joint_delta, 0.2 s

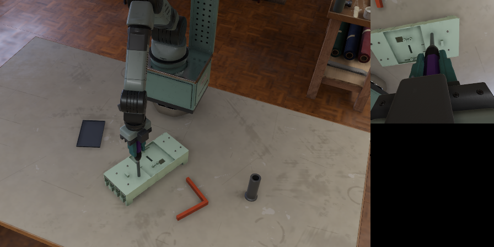R joints -4 37 9 99 -7 45 -50, 491 65 222, 0 0 -100, 92 -39 0, 27. Camera 1345 531 1347, -66 -23 -72, -37 93 4

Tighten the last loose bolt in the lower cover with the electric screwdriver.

R498503498505498492502473
